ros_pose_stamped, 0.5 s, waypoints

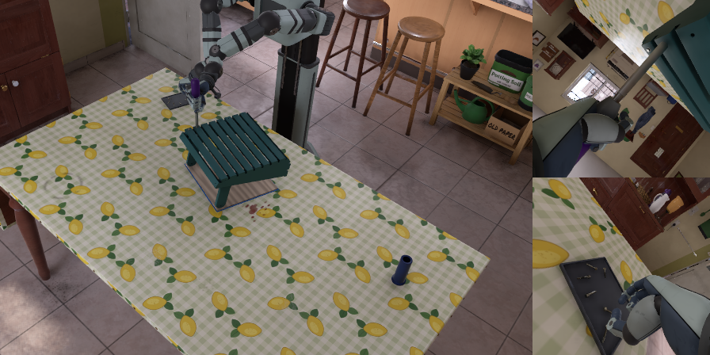R 468 -196 26, 0 0 -100, 0 -100 0, 3, tips 14 28 91, 15 51 92, 6 36 62, -8 34 55. L 752 195 297, 50 86 -13, -85 51 10, 0, tips 29 -52 87, 16 -30 59, 5 -29 59, -8 -26 55. Base. Camera 1823 1338 1449, -58 -44 -69, -65 75 7
right_pose: {position: {x: 0.4684, y: -0.1959, z: 0.0259}, orientation: {x: -1.000, y: 0.001, z: 0.001, w: 0.001}}
right_gripper: {position: 0.0030}
right_thumb: {thumb_x: 0.0144, thumb_y: 0.0281, thumb_z: 0.0906}
right_index: {index_x: 0.0153, index_y: 0.0510, index_z: 0.0917}
right_middle: {middle_x: 0.0055, middle_y: 0.0364, middle_z: 0.0618}
right_ring: {ring_x: -0.0083, ring_y: 0.0342, ring_z: 0.0551}
left_pose: {position: {x: 0.7520, y: 0.1955, z: 0.2971}, orientation: {x: -0.339, y: 0.671, z: 0.357, w: 0.554}}
left_gripper: {position: 0.0000}
left_thumb: {thumb_x: 0.0293, thumb_y: -0.0524, thumb_z: 0.0868}
left_index: {index_x: 0.0164, index_y: -0.0299, index_z: 0.0592}
left_middle: {middle_x: 0.0048, middle_y: -0.0290, middle_z: 0.0585}
left_ring: {ring_x: -0.0077, ring_y: -0.0261, ring_z: 0.0546}
base: {forward: 0.0000, left: 0.0000, turn_left: 0.000}

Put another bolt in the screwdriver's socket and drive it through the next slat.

right_pose: {position: {x: 0.4688, y: -0.1958, z: 0.0255}, orientation: {x: -1.000, y: 0.001, z: 0.002, w: 0.001}}
right_gripper: {position: 0.0029}
right_thumb: {thumb_x: 0.0145, thumb_y: 0.0279, thumb_z: 0.0906}
right_index: {index_x: 0.0153, index_y: 0.0509, index_z: 0.0916}
right_middle: {middle_x: 0.0055, middle_y: 0.0364, middle_z: 0.0620}
right_ring: {ring_x: -0.0083, ring_y: 0.0342, ring_z: 0.0552}
left_pose: {position: {x: 0.7516, y: 0.1949, z: 0.2913}, orientation: {x: -0.337, y: 0.671, z: 0.359, w: 0.554}}
left_thumb: {thumb_x: 0.0285, thumb_y: -0.0539, thumb_z: 0.0860}
left_index: {index_x: 0.0177, index_y: -0.0388, index_z: 0.0482}
left_middle: {middle_x: 0.0050, middle_y: -0.0380, middle_z: 0.0486}
left_ring: {ring_x: -0.0084, ring_y: -0.0354, ring_z: 0.0435}
base: {forward: 0.0001, left: 0.0001, turn_left: 0.000}
